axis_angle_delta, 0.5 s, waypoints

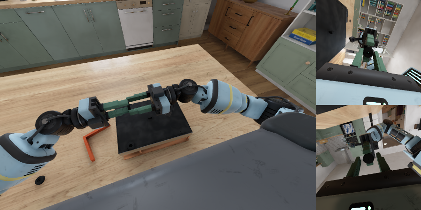R 431 -11 239, 0 100 0, -100 0 0, 46. L 432 8 240, -1 -100 0, 0 0 100, 30. Base. Head -18 53. Camera 180 -23 553, 57 -19 -80, -32 -95 0

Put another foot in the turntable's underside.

right position: -0.1 -3.6 -0.1; rotation: -1.00 -0.04 -0.01 2.7
left position: 0.9 1.6 -0.9; rotation: 0.98 -0.22 -0.03 8.9; gripper: 2.8
head: 0.2 0.0
